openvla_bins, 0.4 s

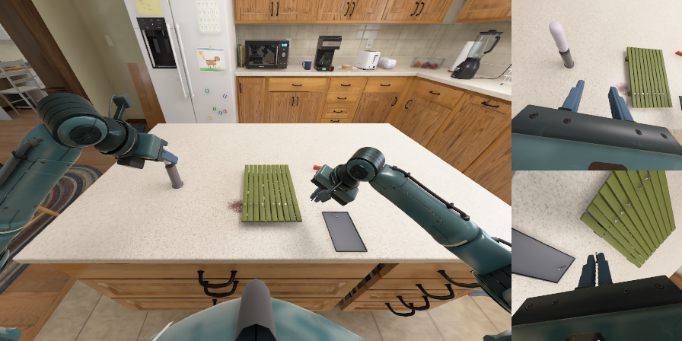R 196 86 555, -22 48 85, -77 -62 15, 6. L -246 -33 457, 11 20 97, 98 11 -13, 45. Base. Head 0 39. Camera 523, 0 -78 -63

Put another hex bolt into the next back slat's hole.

102 124 133 164 102 51 11 128 128 128 128 128 128 104 128 128 128 128 128
